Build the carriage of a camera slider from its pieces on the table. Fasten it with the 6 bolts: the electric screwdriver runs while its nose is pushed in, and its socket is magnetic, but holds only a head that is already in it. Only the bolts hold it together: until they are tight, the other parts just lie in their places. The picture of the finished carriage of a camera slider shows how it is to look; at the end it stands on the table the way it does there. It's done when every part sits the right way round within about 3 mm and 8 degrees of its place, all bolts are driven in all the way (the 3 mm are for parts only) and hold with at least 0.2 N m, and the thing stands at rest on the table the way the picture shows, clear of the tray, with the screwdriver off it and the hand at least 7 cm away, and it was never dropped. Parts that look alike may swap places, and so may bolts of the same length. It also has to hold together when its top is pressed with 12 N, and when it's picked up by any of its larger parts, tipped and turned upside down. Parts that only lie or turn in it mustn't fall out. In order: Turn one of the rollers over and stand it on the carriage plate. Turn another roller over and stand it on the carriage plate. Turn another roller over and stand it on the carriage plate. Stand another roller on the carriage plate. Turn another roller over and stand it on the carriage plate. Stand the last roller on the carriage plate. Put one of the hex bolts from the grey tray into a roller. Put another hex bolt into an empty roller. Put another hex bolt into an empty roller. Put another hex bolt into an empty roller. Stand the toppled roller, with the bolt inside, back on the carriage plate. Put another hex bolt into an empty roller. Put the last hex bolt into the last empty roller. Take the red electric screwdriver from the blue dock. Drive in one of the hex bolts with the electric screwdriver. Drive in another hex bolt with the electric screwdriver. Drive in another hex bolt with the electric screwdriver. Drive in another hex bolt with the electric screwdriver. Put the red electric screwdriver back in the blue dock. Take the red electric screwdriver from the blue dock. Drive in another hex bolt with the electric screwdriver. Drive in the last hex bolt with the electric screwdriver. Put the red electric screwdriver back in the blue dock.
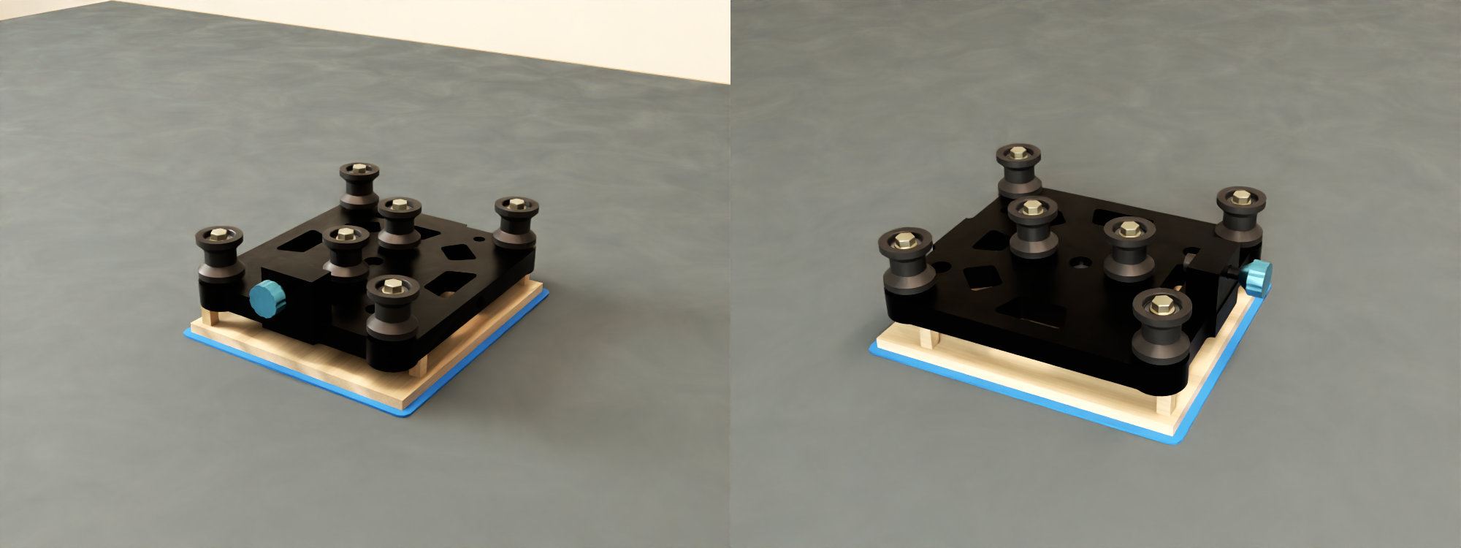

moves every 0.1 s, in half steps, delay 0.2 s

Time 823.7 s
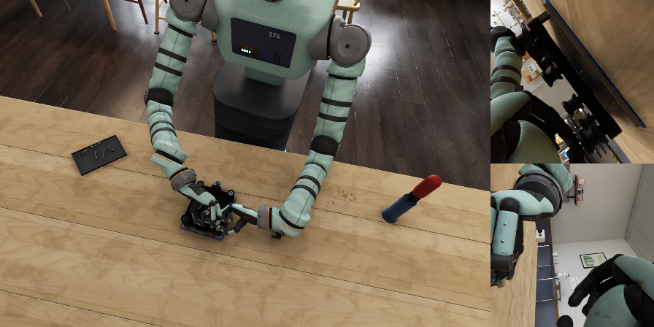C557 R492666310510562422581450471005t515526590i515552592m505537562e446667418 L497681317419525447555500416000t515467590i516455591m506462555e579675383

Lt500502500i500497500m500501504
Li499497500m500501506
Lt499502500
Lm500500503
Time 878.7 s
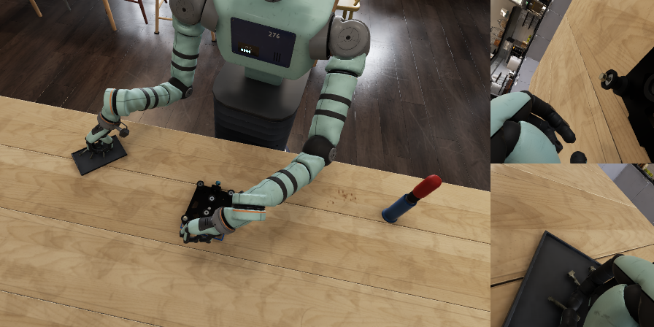C557 R400697384504599488404501472000t515534590i516545591m506537554e456685454 L484682306483595476598518501005t514473590i515447591m505464562e567656365

R503478501e487496495
R501482502t501502500e480494500
R501486502i501497498
hold
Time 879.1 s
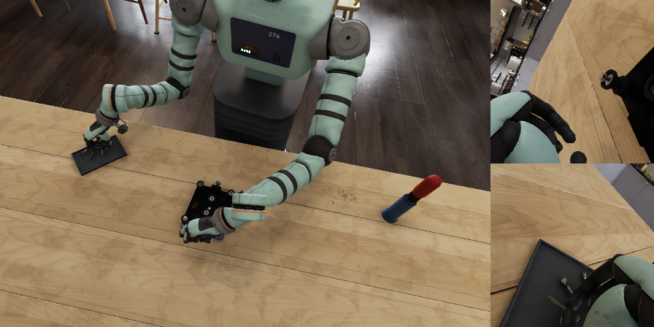C557 R400692384504599488404501472000t515534590i516545591m506537554e453685454 L484682306483595476598518501005t514473590i515447591m505464562e567656365

Rt500502499m500500501
hold
hold
hold
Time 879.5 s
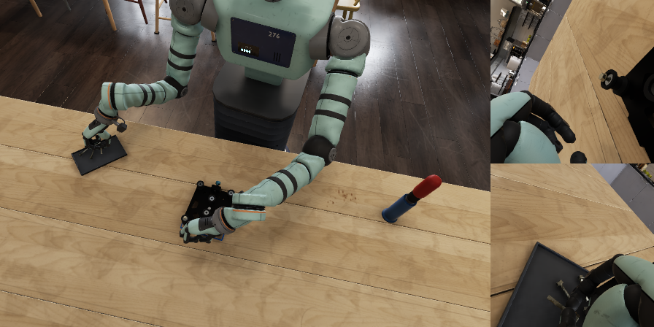C557 R400691384504599488404501472000t515534590i516545591m506537555e452684454 L484682306483596476598518501005t514473590i515447591m505464562e567656365

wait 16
Rt500501500
hold
hold
hold
